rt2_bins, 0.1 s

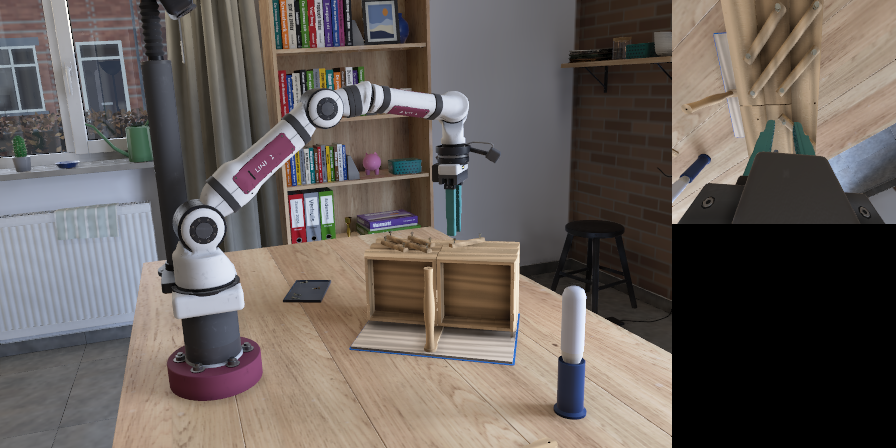R 516 65 210, 0 0 -100, 67 74 0, 26. Camera -18 -1036 523, 24 94 -23, 96 -26 -6

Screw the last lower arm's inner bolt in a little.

0 128 128 126 128 128 130 207
